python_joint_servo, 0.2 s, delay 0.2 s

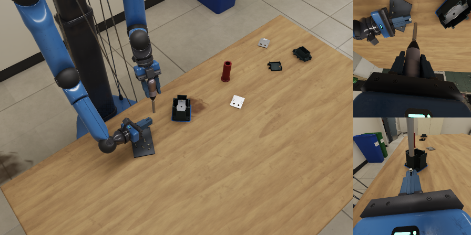R joints 2 16 46 78 -90 54, 470 -14 84, -5 98 -20, 99 8 13, 3. L joints -30 7 124 -7 -104 12, 477 17 271, 45 -12 -89, 26 97 0, 39. Torso joints 742. Base. Camera 1246 -477 1359, -45 37 -81, 63 77 -1
right.servo_j([0.041, 0.286, 0.800, 1.353, -1.563, 0.941])
right.gripper.move(0.003)
left.servo_j([-0.524, 0.117, 2.164, -0.126, -1.814, 0.202])
left.gripper.move(0.039)
torso.move(0.742)
base.move(0.000, 0.000, 0.000)

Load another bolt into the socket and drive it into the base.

right.servo_j([-0.007, 0.262, 0.805, 1.469, -1.512, 1.062])
right.gripper.move(0.000)
left.servo_j([-0.523, 0.116, 2.167, -0.125, -1.816, 0.200])
left.gripper.move(0.001)
